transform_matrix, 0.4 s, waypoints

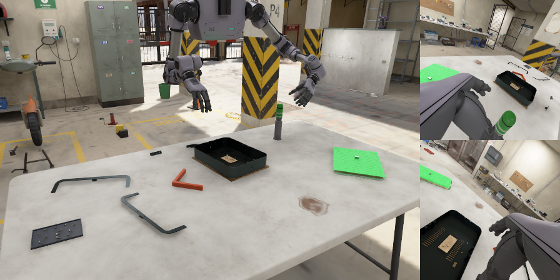R 401 -270 268, 9 2 -100, 98 17 9, 96, tips 15 -12 123, 26 105 124, 5 106 125, -16 106 122, -40 102 103. L 348 307 245, -35 -70 -63, -92 37 11, 96, tips 15 12 123, 26 -106 124, 5 -107 126, -16 -106 122, -40 -101 104. Base. Camera 1655 -803 641, -85 39 -37, 42 91 -1
right matrix: -0.173 0.981 0.086 0.401 0.985 0.173 0.016 -0.270 0.001 0.087 -0.996 0.268; gripper: 0.096; thumb: 0.015 -0.012 0.123; index: 0.026 0.105 0.124; middle: 0.005 0.106 0.125; ring: -0.016 0.106 0.122; little: -0.040 0.102 0.103
left matrix: -0.154 -0.924 -0.349 0.348 -0.617 0.366 -0.697 0.307 0.772 0.108 -0.627 0.245; gripper: 0.096; thumb: 0.015 0.012 0.123; index: 0.026 -0.106 0.124; middle: 0.005 -0.107 0.126; ring: -0.016 -0.106 0.122; little: -0.040 -0.101 0.104
base: 0.000 0.000 0.000

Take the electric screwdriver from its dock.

right matrix: -0.173 0.981 0.086 0.401 0.985 0.173 0.017 -0.270 0.002 0.087 -0.996 0.268
left matrix: 0.019 -0.981 -0.194 0.330 -0.246 0.184 -0.952 0.307 0.969 0.065 -0.237 0.207; index: 0.026 -0.105 0.124; ring: -0.016 -0.107 0.122; little: -0.040 -0.102 0.103
